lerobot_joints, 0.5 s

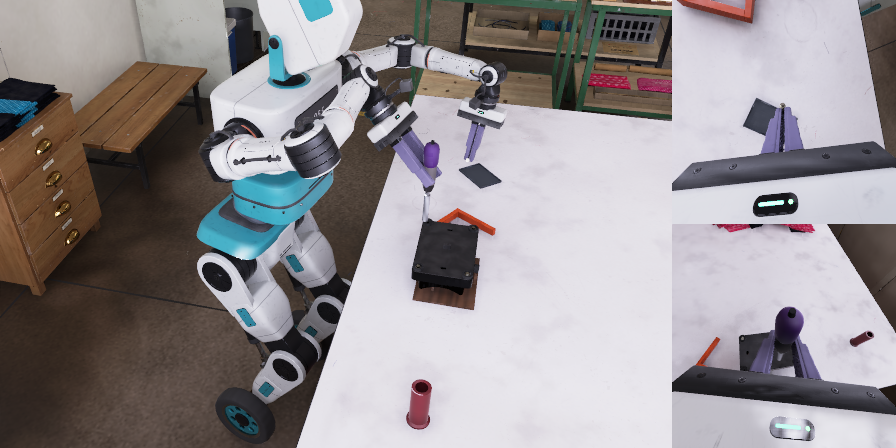R joints 116 18 -85 121 -106 99 -77, 450 -30 1075, 71 -3 -71, -4 -100 0, 29. L joints 54 78 -53 92 -89 97 -76, 394 468 843, -10 -12 -99, -99 -2 10, 4. Torso joints 301. Base. Camera 853 -1211 1883, -38 70 -61, 88 48 0
{"right_j1.pos": 116.0, "right_j2.pos": 18.1, "right_j3.pos": -85.4, "right_j4.pos": 120.9, "right_j5.pos": -106.0, "right_j6.pos": 99.5, "right_j7.pos": -77.3, "right_grip.pos": 23, "left_j1.pos": 54.5, "left_j2.pos": 77.8, "left_j3.pos": -53.0, "left_j4.pos": 92.2, "left_j5.pos": -89.0, "left_j6.pos": 96.5, "left_j7.pos": -76.2, "left_grip.pos": 3, "t1.pos": 301.1, "forward.pos": 0.0, "left.pos": 0.0, "turn_left.pos": 0.0}

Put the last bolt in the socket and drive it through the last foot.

{"right_j1.pos": 122.9, "right_j2.pos": -0.4, "right_j3.pos": -89.7, "right_j4.pos": 108.0, "right_j5.pos": -100.7, "right_j6.pos": 97.0, "right_j7.pos": -68.6, "right_grip.pos": 0, "left_j1.pos": 50.1, "left_j2.pos": 75.2, "left_j3.pos": -49.7, "left_j4.pos": 94.1, "left_j5.pos": -68.1, "left_j6.pos": 88.3, "left_j7.pos": -74.8, "left_grip.pos": 0, "t1.pos": 301.0, "forward.pos": 0.0, "left.pos": 0.0, "turn_left.pos": 0.0}
